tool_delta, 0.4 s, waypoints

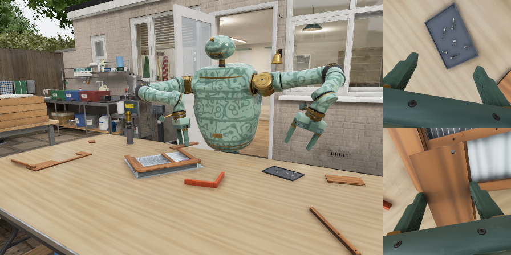R -44 313 1236, 14 99 -9, -40 13 91, 67. L 428 278 1050, -34 92 21, 94 35 0, 86. Base. Camera 1182, 0 19 98, 100 2 0

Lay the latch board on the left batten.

R507506537485510500495 L472590473472484500500 B500500501
